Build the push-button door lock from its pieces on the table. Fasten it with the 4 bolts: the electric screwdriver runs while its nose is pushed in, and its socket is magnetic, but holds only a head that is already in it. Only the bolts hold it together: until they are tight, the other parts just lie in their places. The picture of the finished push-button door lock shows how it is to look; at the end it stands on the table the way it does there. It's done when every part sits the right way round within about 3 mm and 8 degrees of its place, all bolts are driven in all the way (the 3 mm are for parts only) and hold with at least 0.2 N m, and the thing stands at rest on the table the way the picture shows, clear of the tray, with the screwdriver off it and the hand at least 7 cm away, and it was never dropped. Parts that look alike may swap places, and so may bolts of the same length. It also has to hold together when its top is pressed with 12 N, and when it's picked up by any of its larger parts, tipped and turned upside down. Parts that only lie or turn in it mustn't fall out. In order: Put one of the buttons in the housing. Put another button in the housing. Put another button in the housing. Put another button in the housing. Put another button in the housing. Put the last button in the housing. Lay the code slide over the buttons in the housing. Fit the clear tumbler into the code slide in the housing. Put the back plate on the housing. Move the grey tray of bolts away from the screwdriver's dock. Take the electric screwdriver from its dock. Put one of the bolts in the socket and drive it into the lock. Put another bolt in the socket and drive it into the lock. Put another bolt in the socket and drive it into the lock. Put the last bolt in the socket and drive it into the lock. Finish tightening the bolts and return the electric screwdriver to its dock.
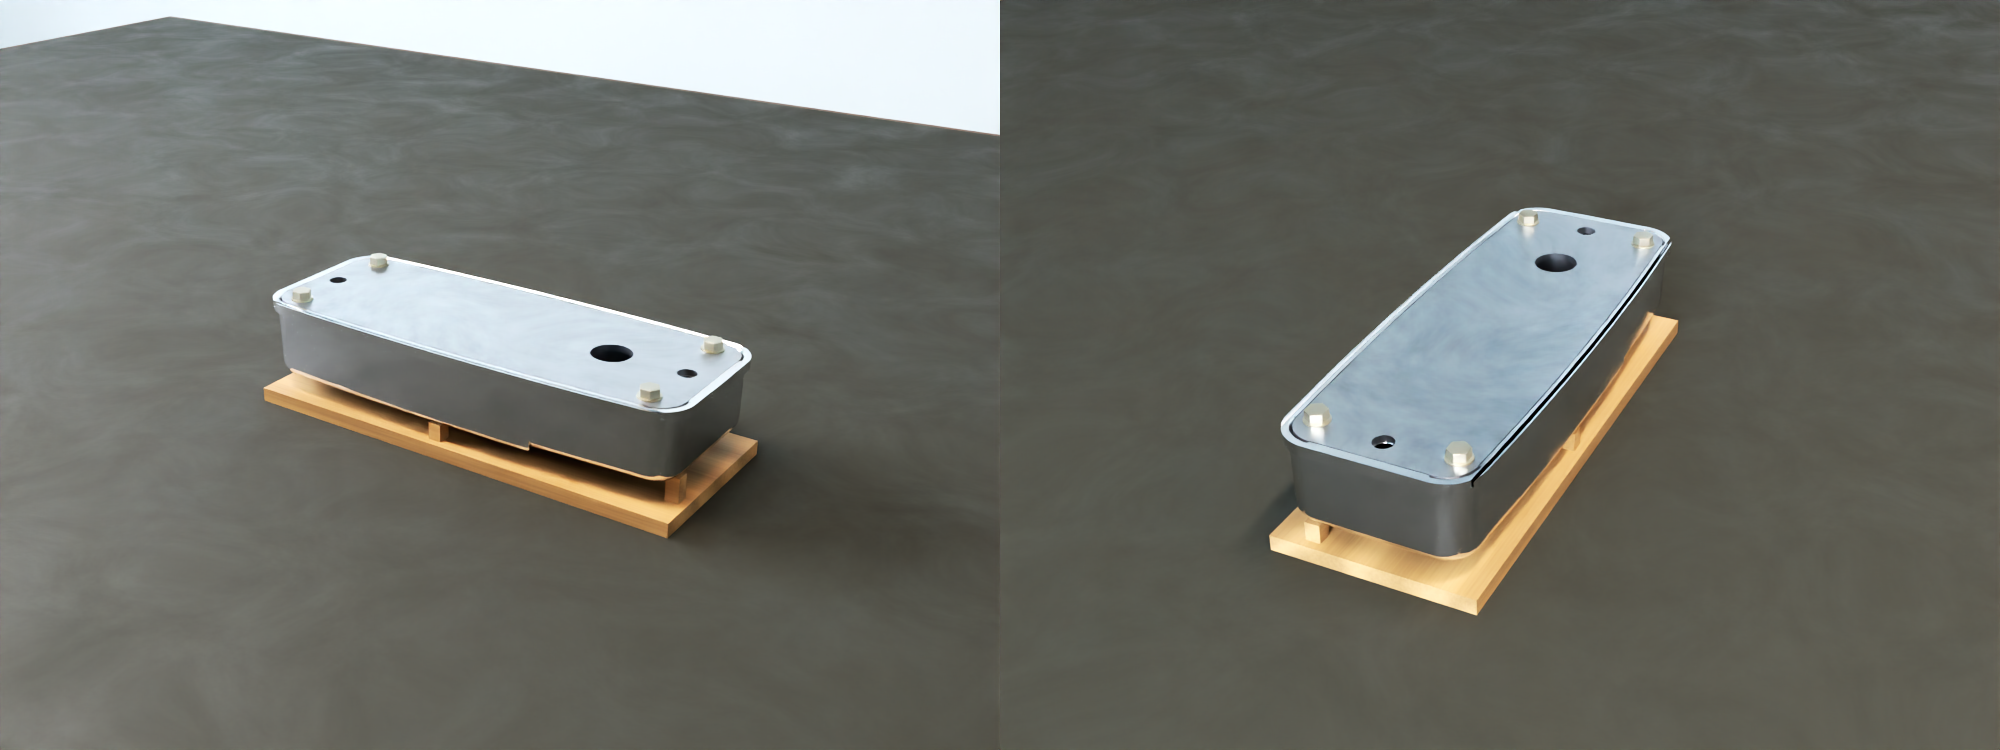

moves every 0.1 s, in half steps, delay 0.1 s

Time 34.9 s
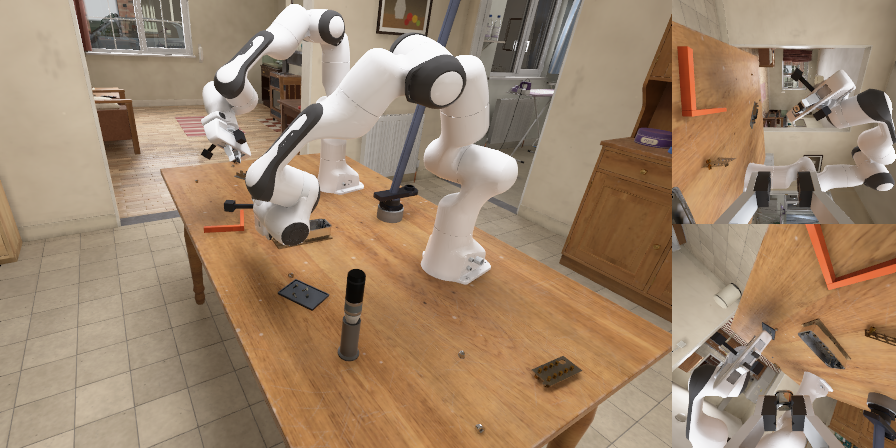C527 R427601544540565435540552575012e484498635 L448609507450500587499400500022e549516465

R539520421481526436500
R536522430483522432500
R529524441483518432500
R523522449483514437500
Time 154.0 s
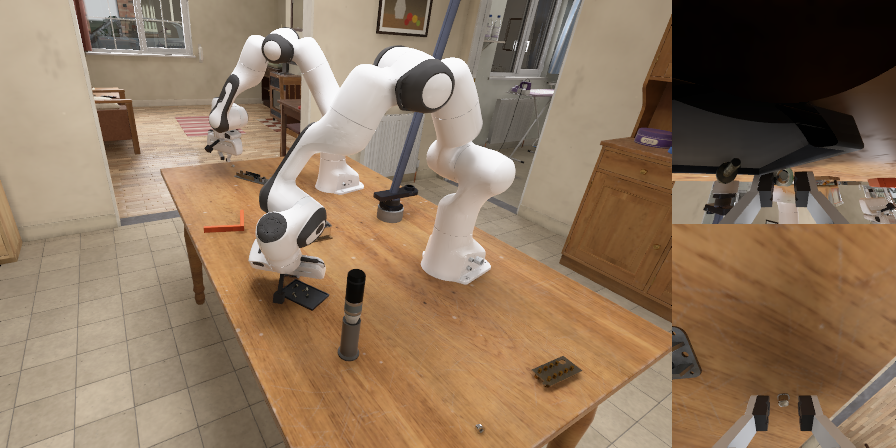C527 R377648691500600500415500552024e450516653 L480657473510581557402500518017e543520466

hold
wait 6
L500498500493500501500
L500494500483500504500
L499494502470500505500
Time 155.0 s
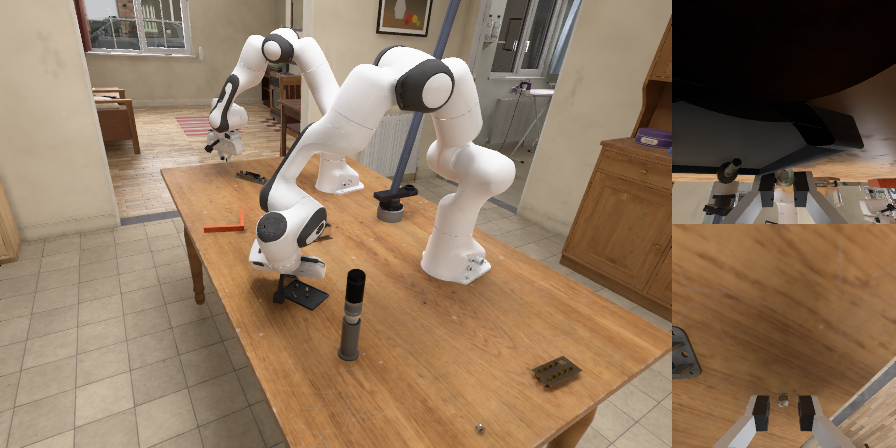C527 R377648691500600500415500552024e450516653 L480657473510582556402500517015e543520467

L500496500458500506500
L500498500451500508500
L500500500448500511500
L500502500446500510500
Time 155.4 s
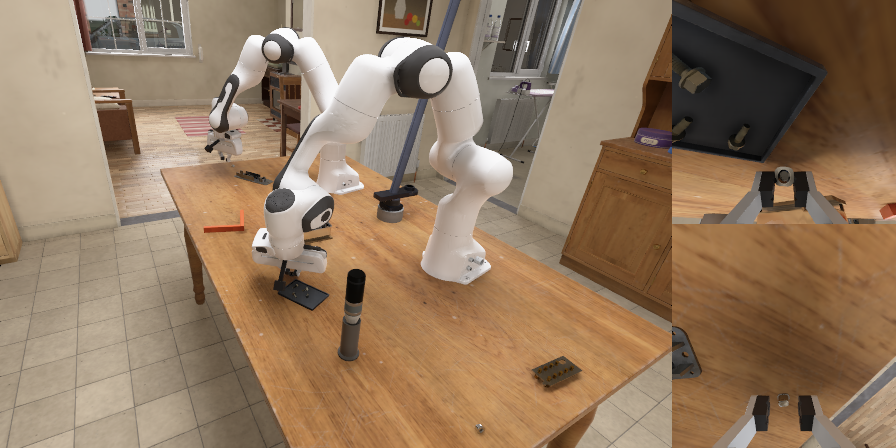C527 R377648691500600500415500552024e450516653 L480656473506595532401500517015e544515476

L500502500444500509500
L498502499446500510500
L499500502452502510500
L500500500466502508500
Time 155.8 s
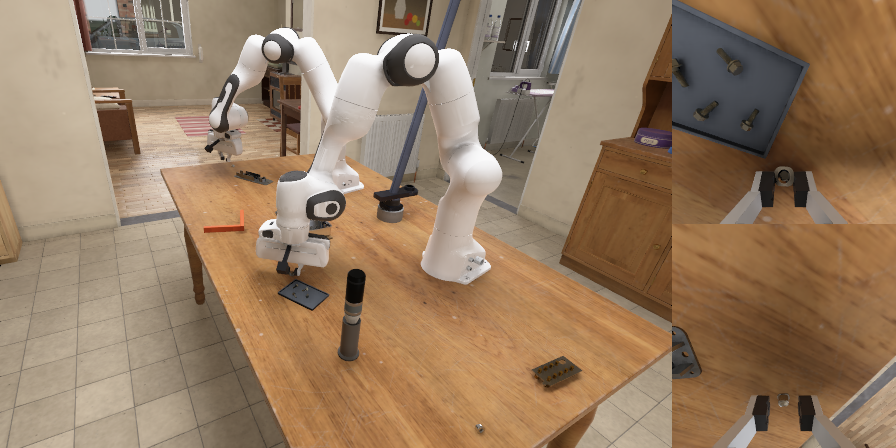C527 R377648691500600500415500552024e450516653 L480656473499600495401500517015e542513494

L498498499
hold
L500500500498500499500
hold
